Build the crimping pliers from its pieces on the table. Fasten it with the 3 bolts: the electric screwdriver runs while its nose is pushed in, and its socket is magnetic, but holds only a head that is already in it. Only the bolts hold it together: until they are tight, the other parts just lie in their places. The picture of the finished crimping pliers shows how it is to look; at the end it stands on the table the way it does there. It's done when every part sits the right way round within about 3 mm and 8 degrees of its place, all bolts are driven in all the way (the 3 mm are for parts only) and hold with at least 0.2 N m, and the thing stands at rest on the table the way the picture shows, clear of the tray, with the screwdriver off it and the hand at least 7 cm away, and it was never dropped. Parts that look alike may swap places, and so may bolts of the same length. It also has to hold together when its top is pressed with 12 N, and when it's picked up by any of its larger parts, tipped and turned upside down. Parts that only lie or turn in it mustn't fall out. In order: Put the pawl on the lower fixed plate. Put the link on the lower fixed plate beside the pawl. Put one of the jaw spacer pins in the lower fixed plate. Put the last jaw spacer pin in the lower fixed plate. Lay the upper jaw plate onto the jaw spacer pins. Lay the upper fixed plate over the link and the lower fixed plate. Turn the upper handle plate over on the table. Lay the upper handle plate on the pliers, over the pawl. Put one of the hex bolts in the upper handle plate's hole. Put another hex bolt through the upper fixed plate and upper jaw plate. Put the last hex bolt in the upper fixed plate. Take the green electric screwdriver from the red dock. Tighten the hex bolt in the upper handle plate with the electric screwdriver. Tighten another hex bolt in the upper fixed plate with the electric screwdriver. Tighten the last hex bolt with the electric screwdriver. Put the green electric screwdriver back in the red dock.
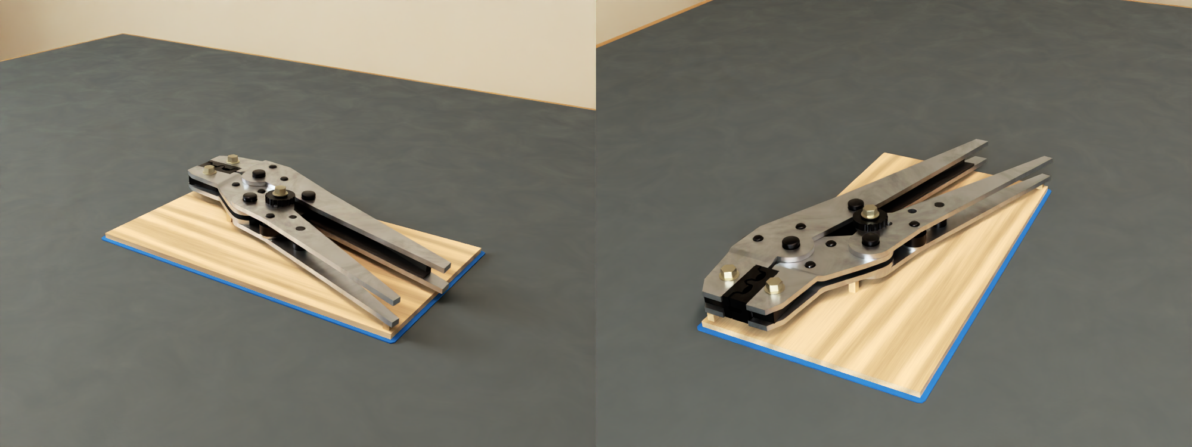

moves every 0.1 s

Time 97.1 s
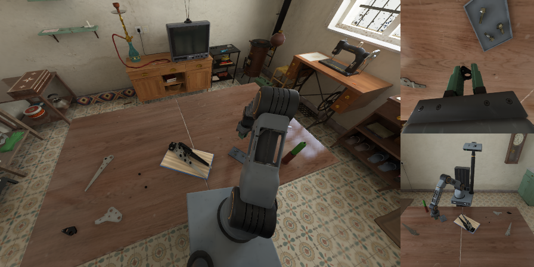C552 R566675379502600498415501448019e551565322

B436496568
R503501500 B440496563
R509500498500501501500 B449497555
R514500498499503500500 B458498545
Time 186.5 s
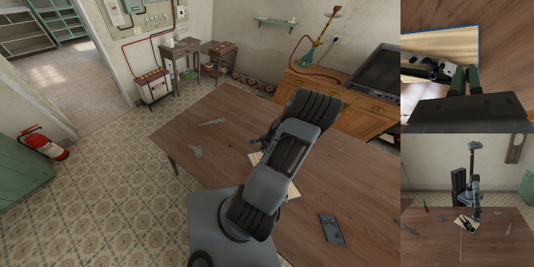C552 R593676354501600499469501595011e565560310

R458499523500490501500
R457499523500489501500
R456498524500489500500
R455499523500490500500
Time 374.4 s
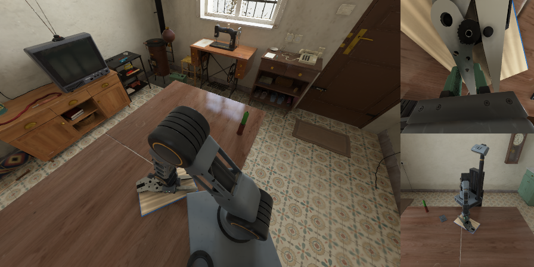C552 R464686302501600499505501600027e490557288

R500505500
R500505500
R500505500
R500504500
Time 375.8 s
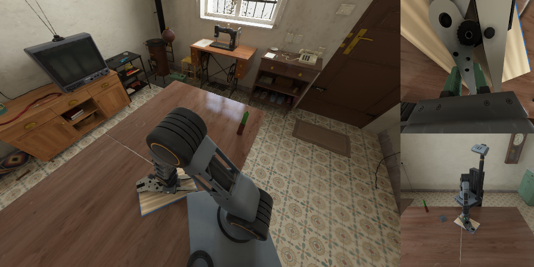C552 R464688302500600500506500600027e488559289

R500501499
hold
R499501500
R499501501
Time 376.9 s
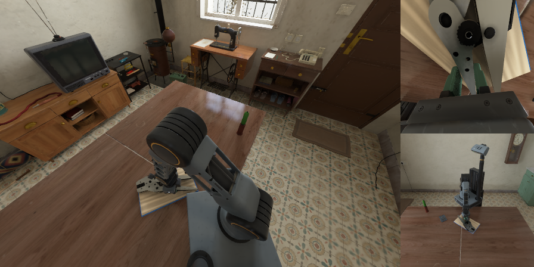C552 R464688302501600499505501600027e488559289

R502501499
R500500499
hold
R500501500500499500500
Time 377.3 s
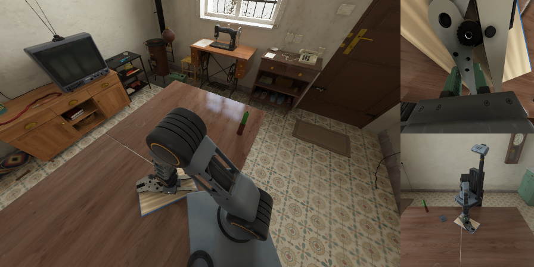C552 R464688302501600499506501600027e488559289

hold
R500501500500500500500
R500501500
R500501500500501499500
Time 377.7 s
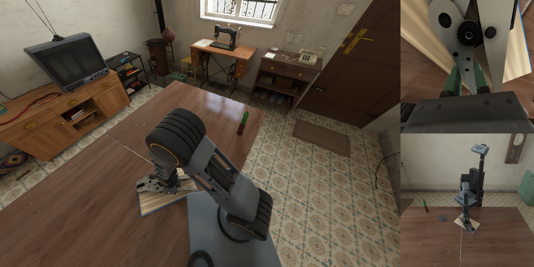C552 R464689302501600500505500600027e488559289

R501501500
R501502500
R501502500499500499500
hold
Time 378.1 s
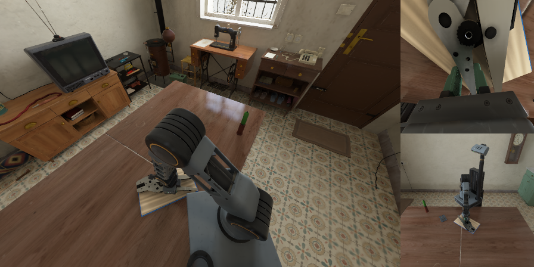C552 R464689302502600499506501600027e487559289

hold
R501501500500500499500
hold
hold
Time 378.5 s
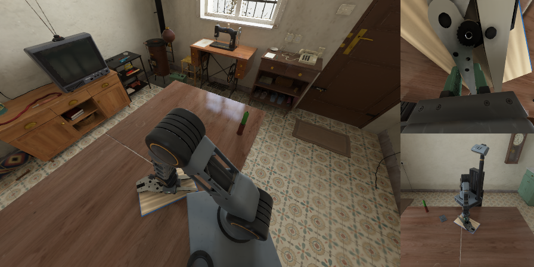C552 R464689302502600499506501600027e487559289

R501501499
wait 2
R500501500
hold
R501501501
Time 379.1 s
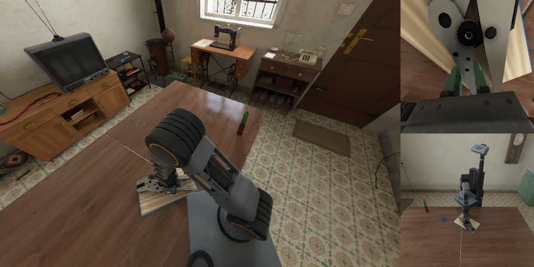C552 R464689302502600499505501600027e487560289

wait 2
R502501501
R503501500
hold
R502501499
R503501498
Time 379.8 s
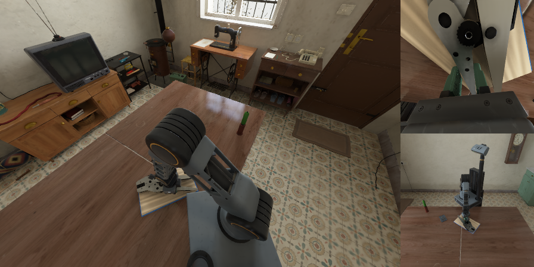C552 R464689302502600499505501600027e488559289

hold
R502501498
R502501497
R501502497
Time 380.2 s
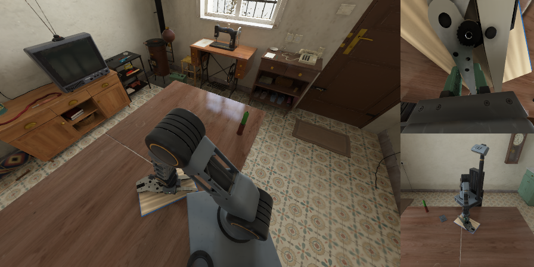C552 R464689302502600499506501600027e487559289

hold
R500501498
R500501500499499499500
R500501501
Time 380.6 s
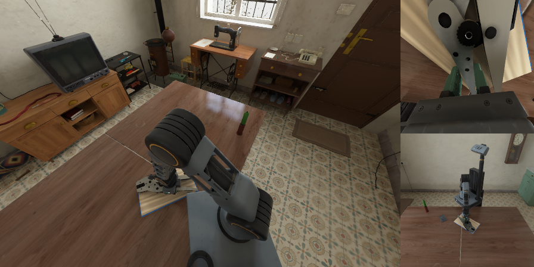C552 R464689302503600499505501600027e487560289

hold
R500501502
R500501501500501500500
hold
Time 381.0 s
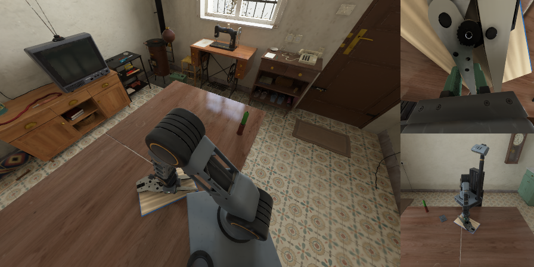C552 R464689302503600498505501600027e487560290

hold
R500499500500500500500
hold
hold
hold
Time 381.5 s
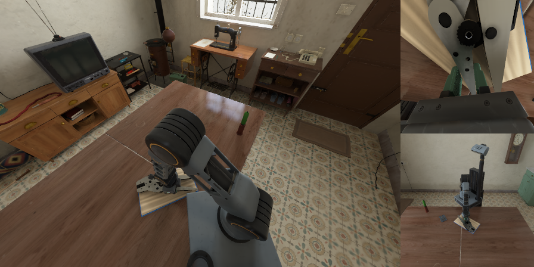C552 R464689302503600498505502600027e487560289

hold
R500500501500500500515
R500500501500500500506
hold
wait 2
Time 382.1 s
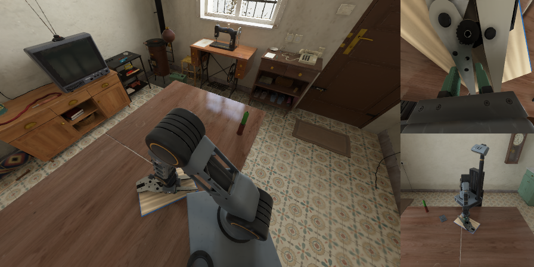C552 R464689302503600498505502600033e487560290

hold
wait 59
R500498499
R500494500
R500488500
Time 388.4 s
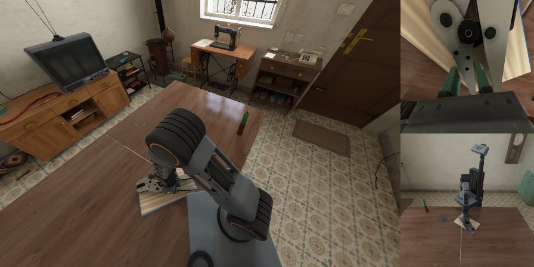C552 R464688302503600498505501600033e488559289

R500484502500500501500
R502480506500501502500
R505480512501503505494
R507481519501505508500
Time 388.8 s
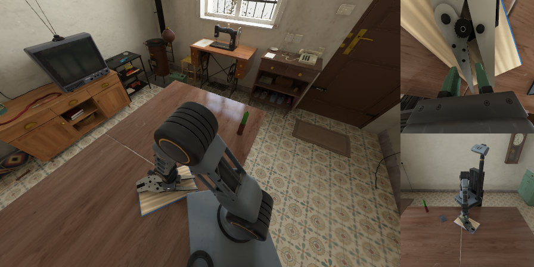C552 R465680305499600499507501600033e495553288

R510485526501506510500
R513490531501506511504
R515494533502507512500
R515497530503506511500
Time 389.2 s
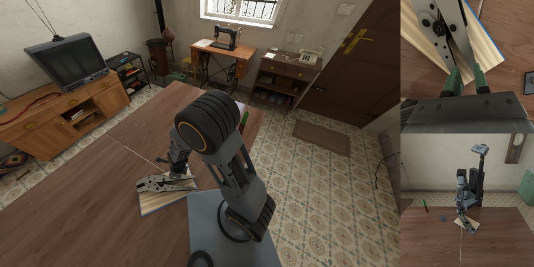C552 R470675316483599501516502599027e504550292

R515499526503505509500
R513500523502505509500
R514500523502505509500
R518500526503506510500
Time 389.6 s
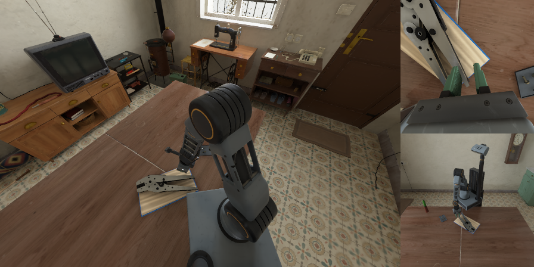C552 R475675326470595505523502597027e510550298

R523499531505507512500
R528498535506508514500
R533498537506509515500
R537498536507510516500
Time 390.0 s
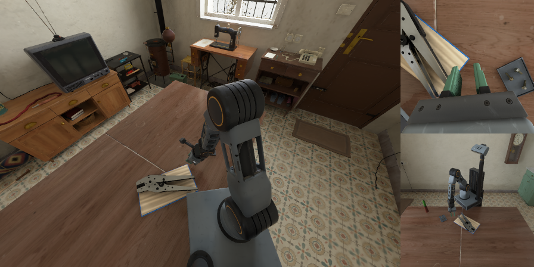C552 R486675340453587516534501594027e520552306

R539497534507510516500
R541496532508509515500
R543496529508509514500
R543498526508509514500
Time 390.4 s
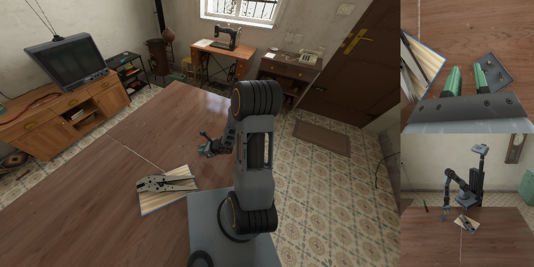C552 R503674353438572532547501588027e534556315

R542499521508508513500
R538502517507508511500
R532506513506507509500
R524511509505505507500
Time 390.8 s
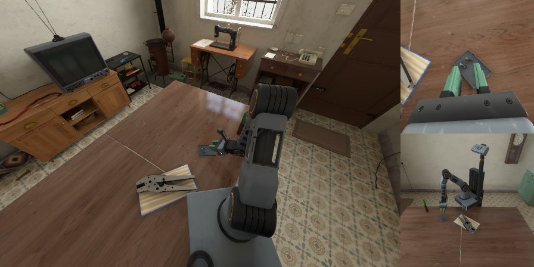C552 R519675360432557545556501583027e549563321

R516516506503503504500
R509519503502502502500
R503519501
R501515500
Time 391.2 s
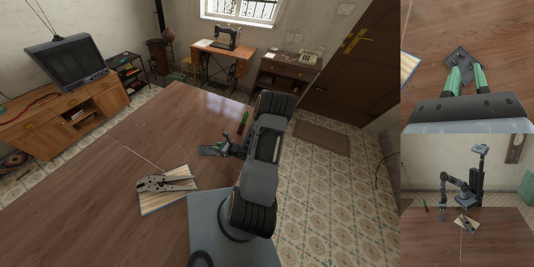C552 R523681362431552550559501581027e555572326

R500511499
R500507500
R500503500
hold
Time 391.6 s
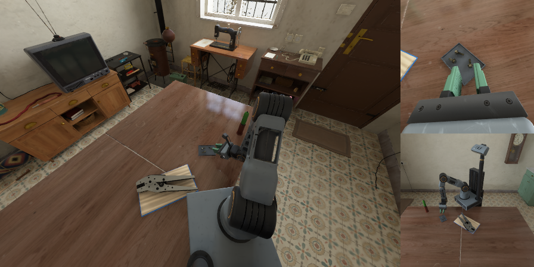C552 R523685362431552550559501581027e555574328

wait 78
R500500500500500500494
R499501501
R497501503
R493502507500500500504
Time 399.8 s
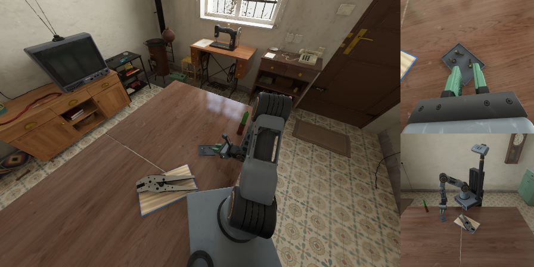C552 R523685362431552550559501581021e555575328

R490504510
R488506512500501500500
R488507513
R490508510
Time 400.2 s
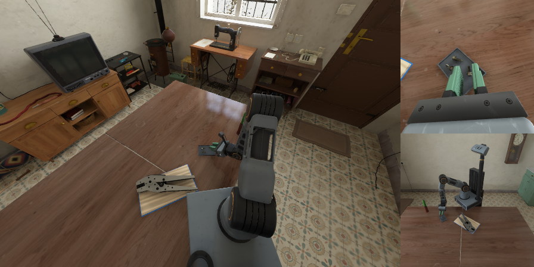C552 R518688367431553550560501580021e550577331

R493509506
R497509503
R499508501
R500506500
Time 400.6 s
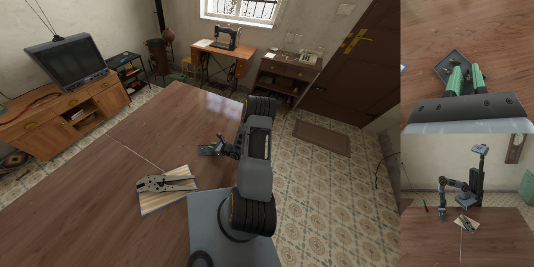C552 R516691368431553550560501580021e549581333

R500504500499501500492
hold
R500500500500500500500
hold
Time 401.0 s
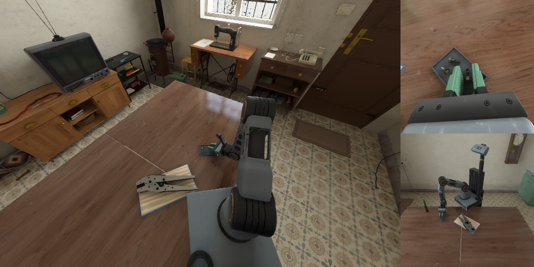C552 R516692368432553550560502580021e549582334

hold
R500500500500500500494
hold
hold
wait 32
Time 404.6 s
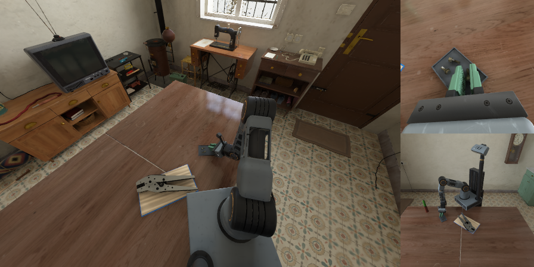C552 R516692368432553550560501580014e549582334

R499498500
R500494500
R500489500
R500483499
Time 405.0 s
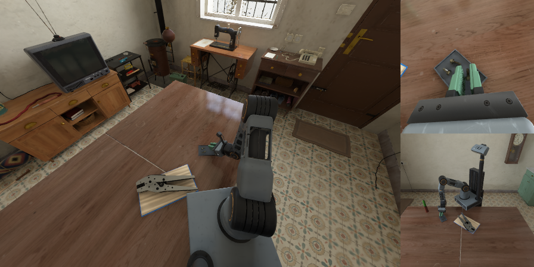C552 R516689368432553550560501580014e548579332

R497477498500499499500
R494473496499496498500
R490474492497492496500
R485477485496487494500
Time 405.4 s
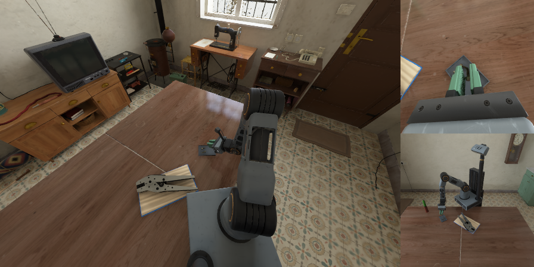C552 R513679366430557544554501584014e546569326

R479482479496483491500
R473488474495478488500
R469493470495474485500
R469497468495472484500
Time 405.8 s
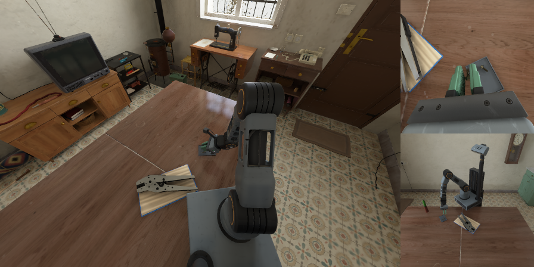C552 R502674355433572517524500597014e537559318

R470500467497472483500
R471501468499472483500
R471500469500472483500
R471498470502472483500
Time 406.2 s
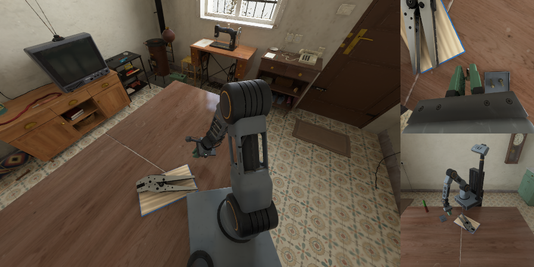C552 R491674342451587492483500599014e525554312

R471498470504472483500
R472498470506472484500
R473498471507472484500
R473499472508472485500
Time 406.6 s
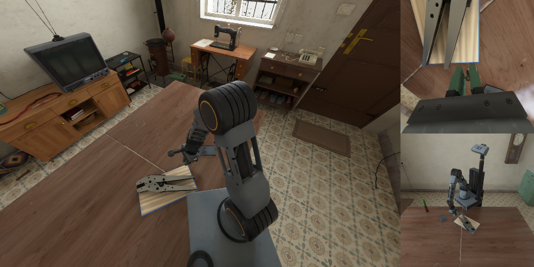C552 R479673331478597486445500584014e514551303

R472501473510472486500
R470501475511472488500
R469500475513472489500
R469498474514473490500
